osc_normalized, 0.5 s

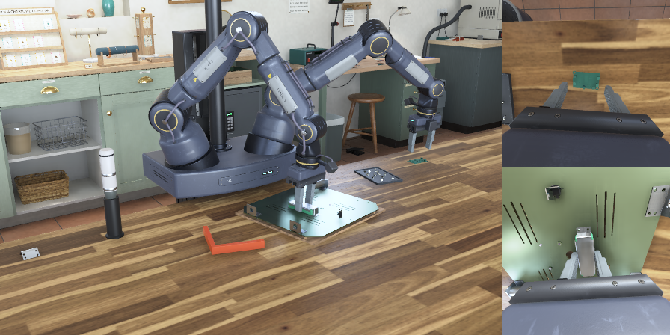R 388 42 34, -11 -2 -99, 21 -98 0, 31. L 222 688 57, -13 2 -99, 11 99 0, 72. Base. Camera 1547 -836 614, -81 50 -31, 53 85 -2

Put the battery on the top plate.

[-0.002, 0.002, -0.001, 0.000, -0.004, -0.003, 0.22, 0.000, 0.000, 0.000, 0.000, 0.000, 0.000, -0.30, 0.000, 0.000, 0.000]
